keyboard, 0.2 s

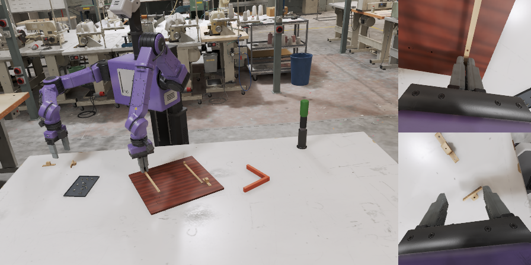R -703 726 1408, 0 100 0, 36 0 93, 69. L -290 750 1248, 0 100 0, -89 0 -45, 8. Base. Camera 1562, -3 43 90, 100 7 0

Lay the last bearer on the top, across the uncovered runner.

R> d10 f2 w1 q8 z4 L> d1 f9 w1 x8
